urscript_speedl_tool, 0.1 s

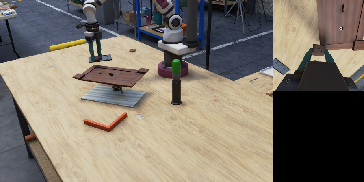R -234 509 1420, 1 100 1, -55 1 -83, 41. Camera 667, -3 45 89, 100 6 0

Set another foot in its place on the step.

speedl(in_tool([0.000, 0.047, 0.055, 0.00, 0.00, -0.35]), a=5)
rq_move(155)
